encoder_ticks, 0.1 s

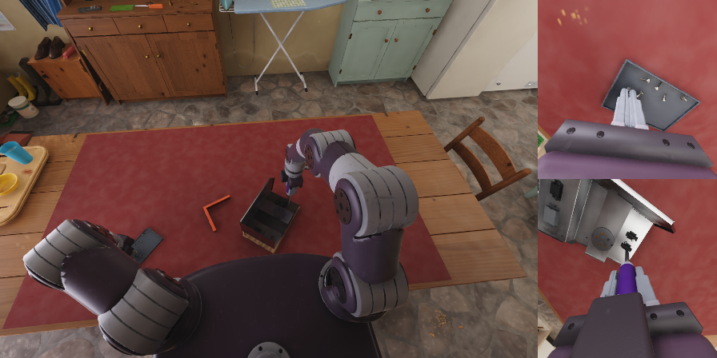R joints -4 34 69 45 1 33 -90, 470 -158 930, 0 1 -100, 100 7 0, 31. L joints 51 76 55 16 2 37 -164, 323 507 777, -3 -7 -100, 93 -36 0, 2. Torso joints 879. Base. Camera 12 -7 1741, 53 -7 -84, -13 -99 0
2002,2436,2827,2561,2055,2419,1019,31,2631,2915,2670,2234,2071,2464,183,2,879,0,0,2048

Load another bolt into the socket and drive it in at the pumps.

2002,2409,2829,2577,2056,2428,1019,21,2629,2880,2690,2249,2073,2468,218,0,879,0,0,2048
